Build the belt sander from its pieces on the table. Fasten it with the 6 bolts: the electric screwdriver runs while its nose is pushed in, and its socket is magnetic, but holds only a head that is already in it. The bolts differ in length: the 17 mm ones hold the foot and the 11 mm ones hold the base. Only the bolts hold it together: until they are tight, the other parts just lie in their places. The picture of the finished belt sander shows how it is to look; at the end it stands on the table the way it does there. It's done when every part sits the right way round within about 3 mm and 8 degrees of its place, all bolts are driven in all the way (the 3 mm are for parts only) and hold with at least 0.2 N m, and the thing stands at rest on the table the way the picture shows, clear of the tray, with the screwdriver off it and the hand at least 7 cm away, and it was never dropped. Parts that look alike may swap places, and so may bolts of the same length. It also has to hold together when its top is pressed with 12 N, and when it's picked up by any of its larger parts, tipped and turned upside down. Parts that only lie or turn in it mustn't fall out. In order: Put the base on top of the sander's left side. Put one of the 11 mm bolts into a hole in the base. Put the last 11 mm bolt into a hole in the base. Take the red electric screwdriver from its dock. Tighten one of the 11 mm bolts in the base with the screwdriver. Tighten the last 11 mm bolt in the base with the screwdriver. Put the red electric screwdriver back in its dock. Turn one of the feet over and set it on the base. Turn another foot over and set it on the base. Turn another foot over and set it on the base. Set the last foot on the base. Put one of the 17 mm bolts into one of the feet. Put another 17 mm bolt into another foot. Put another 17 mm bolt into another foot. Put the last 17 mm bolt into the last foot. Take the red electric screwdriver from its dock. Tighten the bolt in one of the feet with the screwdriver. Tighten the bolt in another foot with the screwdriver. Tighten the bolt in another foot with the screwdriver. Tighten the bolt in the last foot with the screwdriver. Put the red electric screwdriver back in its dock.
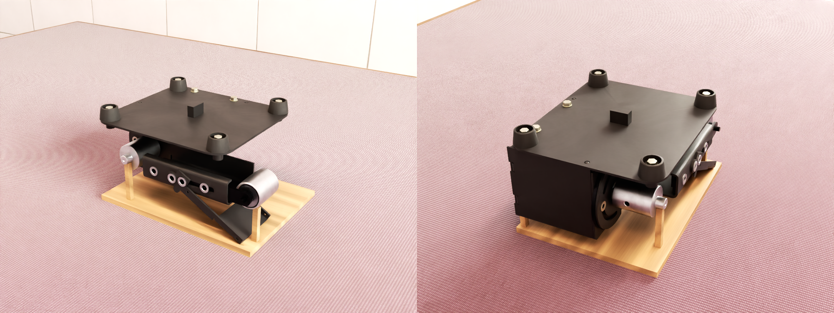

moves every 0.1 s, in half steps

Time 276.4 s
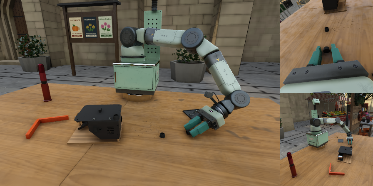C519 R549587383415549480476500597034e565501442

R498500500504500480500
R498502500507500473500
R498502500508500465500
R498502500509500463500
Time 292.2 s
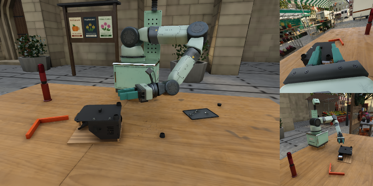C519 R479555401405504470470500595036e574493459

R500500500
hold
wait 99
Re491482482
Re479460460
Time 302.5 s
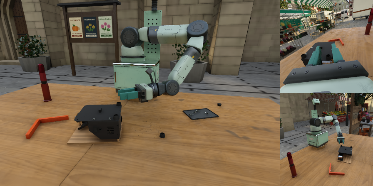C519 R479555401405504470470500595036e574492458

Re468448443
Re461448438
Re455452437
Re448456438
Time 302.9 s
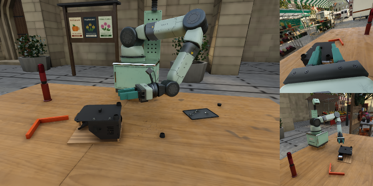C519 R479555401405504470470500595036e566482445

Re444458437
Re438464438
Re434468437
Re432474441
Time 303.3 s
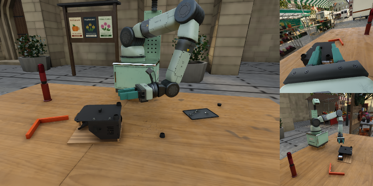C519 R479555401405504470470500595036e554474432

Re427480442
Re425486446
R502500500500500498504e433490455
R508502501501504496500
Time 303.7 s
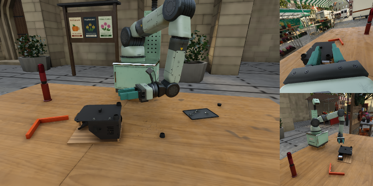C519 R479555402405505470470500595040e539471421

R518504503501508492500
R533506506504512487500
R547508509506518481500
R561510509505522474500
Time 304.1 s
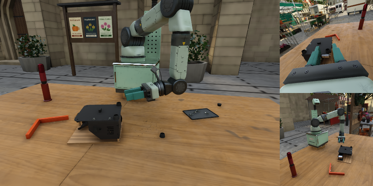C519 R485556403403514478478500598040e537467421

R568512508505526472500
R570512509503526470500
R569514511503526470500
R567514512501526472500
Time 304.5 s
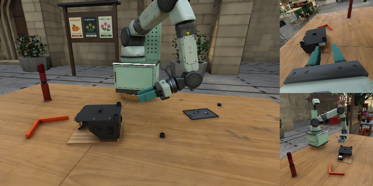C519 R501559405407536498498500600040e533461422

R568512515500526469500
R567510514498526469500
R565510514497526471500e477486494
R564510518495526471500
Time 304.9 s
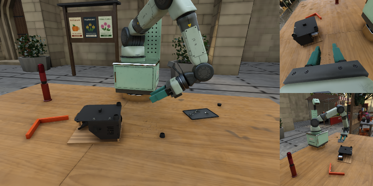C519 R515561408418555514516500599040e530458421

R563510522493526470500
R561512523493526472500
R558512525493526472500
R558512527491526472500
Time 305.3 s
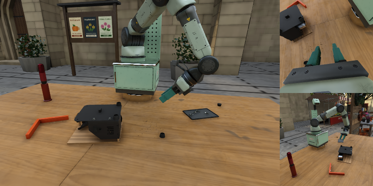C519 R528563413434571524534500594040e527455421

R561510532489528472500
R561510534489528474500
R561510536487526473500
R560512537484524475500
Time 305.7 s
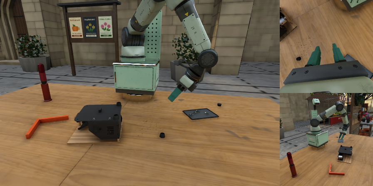C519 R540565420453584528551500586040e525450423

R562512538484526475500
R566512539484526475500
R570512539482526474500
R570514539480526476500
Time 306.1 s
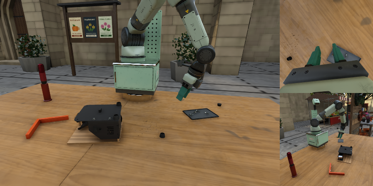C519 R554568428473594523566500575040e526445427

R574512538480526478500
R579512537479526480500
R583510538479526480500
R585512538477526482500
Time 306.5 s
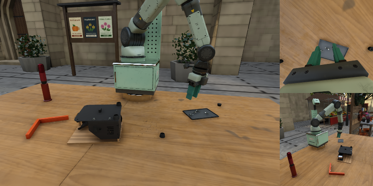C519 R570571436491599512579500561040e534442435

R592510541475526481500
R598510540475526483500
R602510541474526485500
R601512539474526487500
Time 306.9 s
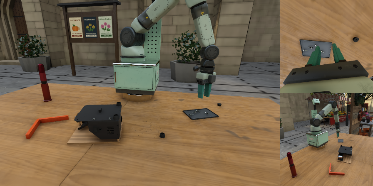C519 R590573444502600495589500546040e551441453

R604512541472526487500
R601512539472526487500
R591512537474524489500
R579510533475520491500
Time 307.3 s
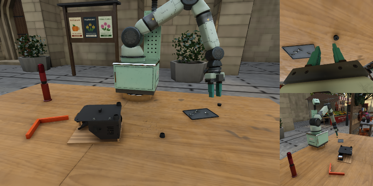C519 R607575451507597478595500531040e566447480

R566508528479516494500
R543504518487512496500
R524504511492508499500
R511502504
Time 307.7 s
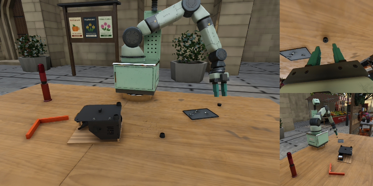C519 R617576456507594467598500522040e571453494

hold
hold
hold
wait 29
R500504500500500500492
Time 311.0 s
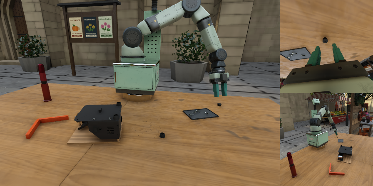C519 R617576456508594467598500522040e571454494

R498510500
R496524499
R496538499
R496548497
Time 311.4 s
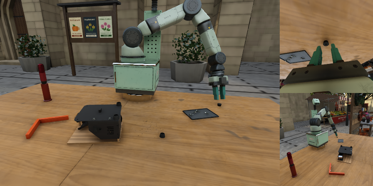C519 R617582456507594467598500522032e573457495

R498548498
R498538498
R500522500
R500510500
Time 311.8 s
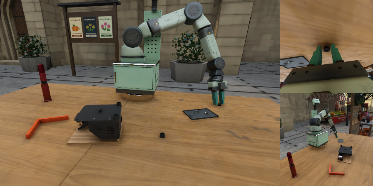C519 R617589455508594467598500522032e576463495

R500504500
hold
R500500500500500500468
hold
R500500500
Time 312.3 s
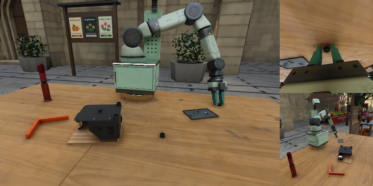C519 R617589455508594467598500522032e576464495

hold
hold
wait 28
R500498500
R500492500
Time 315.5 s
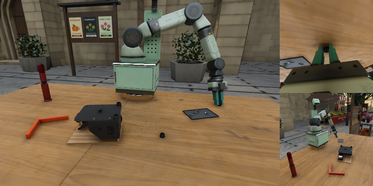C519 R617589455508594467598500522020e576464495

R495486493502502500500e494484479
R481482480510508502500
R466480463520514504500
R454478451528520503500
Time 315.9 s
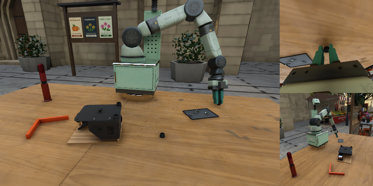C519 R614586453506595471598500518020e573459485

R449480444532522504500
R446484439534524502500
R448486440534524502500
R446484439535524500500
